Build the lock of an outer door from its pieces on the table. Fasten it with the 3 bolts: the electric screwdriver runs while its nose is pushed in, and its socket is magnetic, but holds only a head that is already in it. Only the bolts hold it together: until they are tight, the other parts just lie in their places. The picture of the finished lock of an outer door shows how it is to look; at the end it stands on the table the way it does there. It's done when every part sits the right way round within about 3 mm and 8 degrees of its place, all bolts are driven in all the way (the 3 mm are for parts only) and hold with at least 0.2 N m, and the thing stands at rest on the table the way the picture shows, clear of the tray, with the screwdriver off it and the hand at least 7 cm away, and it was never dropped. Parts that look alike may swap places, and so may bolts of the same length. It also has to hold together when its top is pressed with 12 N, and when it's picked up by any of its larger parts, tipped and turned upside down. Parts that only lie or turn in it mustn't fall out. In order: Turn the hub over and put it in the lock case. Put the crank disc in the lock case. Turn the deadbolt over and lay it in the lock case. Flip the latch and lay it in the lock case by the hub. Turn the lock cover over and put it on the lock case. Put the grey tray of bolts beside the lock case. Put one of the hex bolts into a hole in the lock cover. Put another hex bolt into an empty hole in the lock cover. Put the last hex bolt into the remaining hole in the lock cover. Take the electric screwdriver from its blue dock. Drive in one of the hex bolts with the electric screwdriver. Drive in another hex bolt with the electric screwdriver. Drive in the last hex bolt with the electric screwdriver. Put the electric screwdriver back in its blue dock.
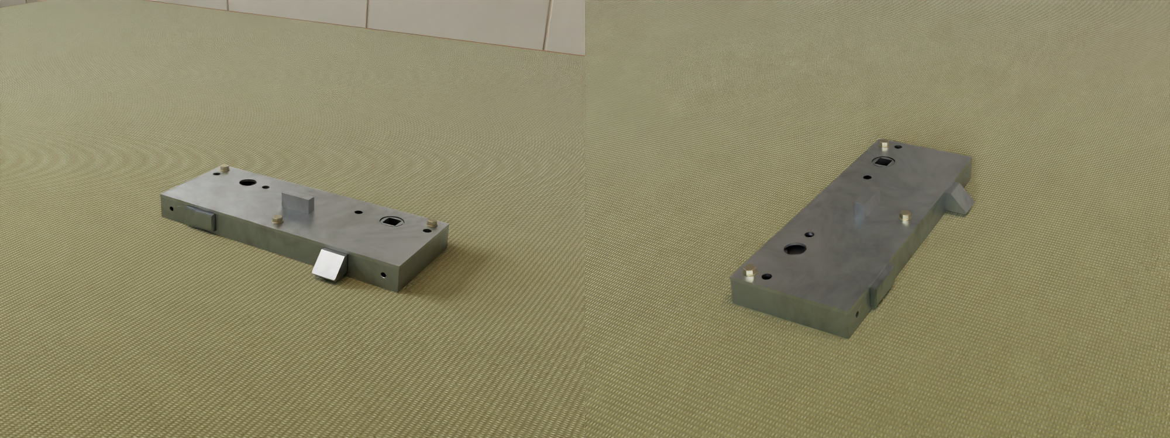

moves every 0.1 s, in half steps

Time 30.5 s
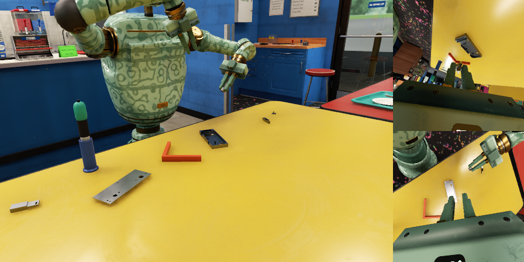C519 R497514505535585539585454524019e413486459 L526555536450567446582517445015e566526636

R508504488554528480500 L462432444480480558500
R508506486556524482500 L462436446482482558500
R508510486558522482500 L466438446484484558500
R506514484558520484500 L468440446484488560500
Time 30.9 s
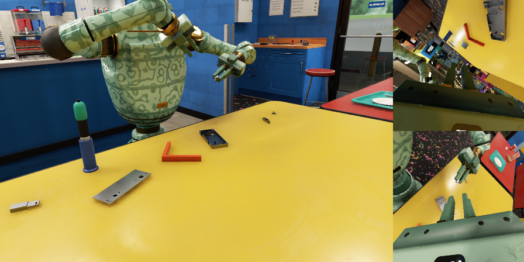C519 R499515502555558560579440486019e402504456 L518541524436535431576544452015e565533632

R504514486554516488500 L468442448484490562500
R504512490542512490500 L468444450484494562500
R504508494528508494500 L470448452486498562500
R502504496516502496500 L474454454486500558500
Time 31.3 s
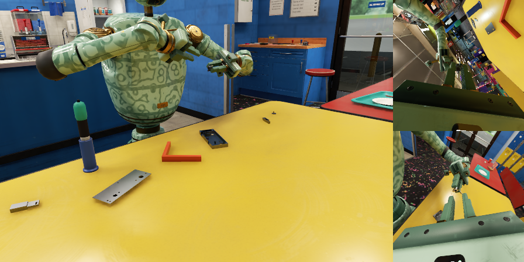C519 R500517499564534569572443460019e395517457 L512528513432498427553568449015e560548623

R500502498506500498500 L476460458486502554500
L480470468490502544500
L484480480494502530500
L492490492496502516500
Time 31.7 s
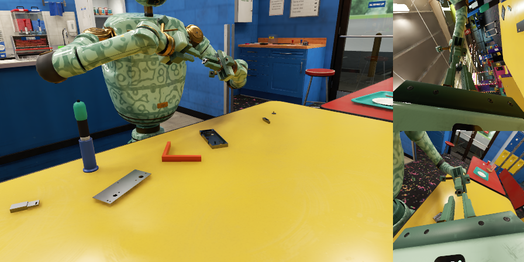C519 R500518499564531570572444459019e395519457 L508522506435473429530577443015e550561613

hold
L500500500
hold
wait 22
R500500504
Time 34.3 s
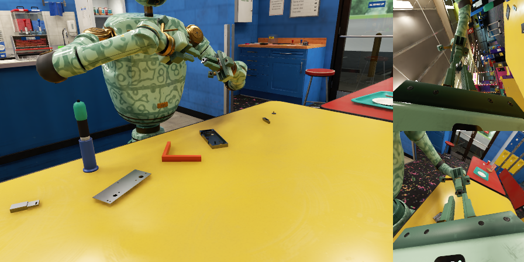C519 R500518499564531570572444459019e395519457 L508522506436469430526577442015e549562612

R502502504
R504502506500502500500
R506502508
R508504508498504500500e502492498
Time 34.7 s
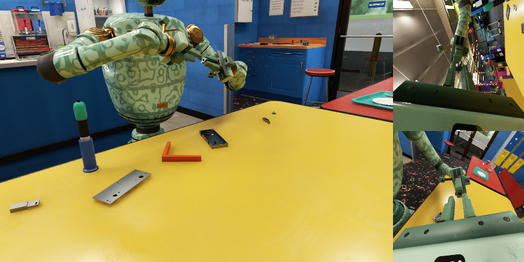C519 R501518500565531569571444458019e396519457 L508522506436469430526577442015e549562612

R508504508
R508502508
R508500508500502500500
R508502506500504500500
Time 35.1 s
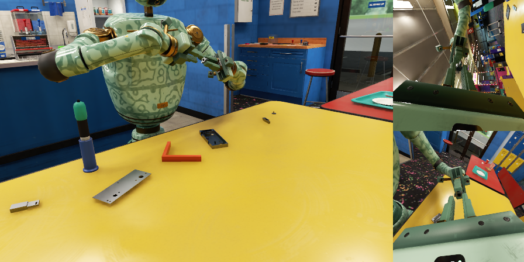C519 R503519502566532568571444457019e397518457 L508522506436469430526577442015e549562612

R508502506
R506504508498502500500
R506504508
R506502508
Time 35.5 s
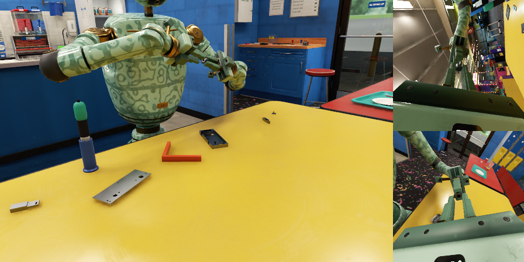C519 R505520503568532566570443457019e398518457 L508522506436469430526577442015e549562612

R506502508
R506502508
R508504508
R506504508
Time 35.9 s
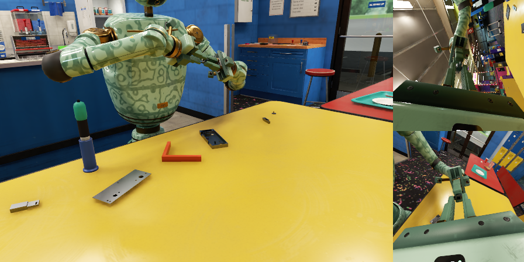C519 R506521505567532566570443457019e400518457 L508522506436469430526577442015e549562612

R506504508
R504502506
R498498500
R498498500
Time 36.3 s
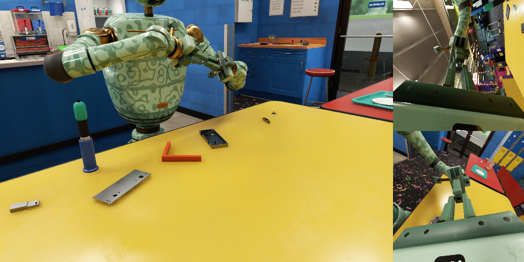C519 R507521505567532566570443457019e400518457 L508522506436469430526577442015e549562612

hold
hold
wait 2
R500500500500500500497
hold
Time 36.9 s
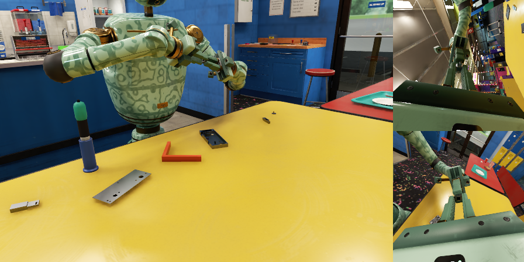C519 R507521505567532566570443456016e401518457 L508522506436469430526577442014e549562612

R498498502500500500497
R498498502500500500497
R500498502500500500497
R500500502500500500497
hold
R498500500500500500497
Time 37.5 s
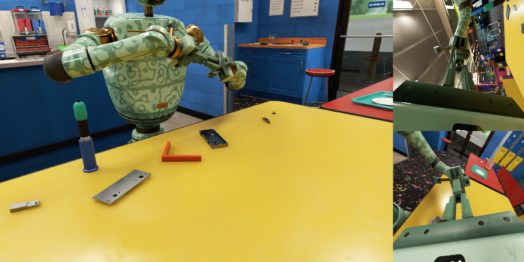C519 R507521505568532566570443456013e400518457 L508522506436469430526577442015e549562612

hold
hold
hold
R500498502
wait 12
L500500500500500500515
hold
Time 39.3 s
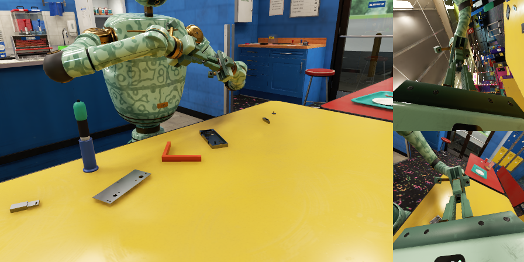C519 R507521505568532566570443456013e400518457 L508522506436469430526577442020e549562612

hold
hold
hold
L502500506
L506502510e494506510
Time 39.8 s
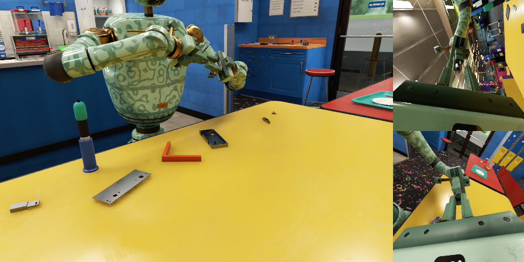C519 R507521505567532566570443456013e401518457 L508522506436469430526577442030e549562613

L514506518e486512516
L520510526
L524510530e486512528
L526510530e482514526
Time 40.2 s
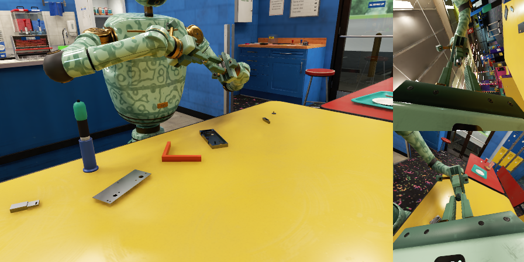C519 R507521505567532566570443456013e400518457 L513524512436469430526578442030e546564618

L520510522
L512506514
L504504508
hold
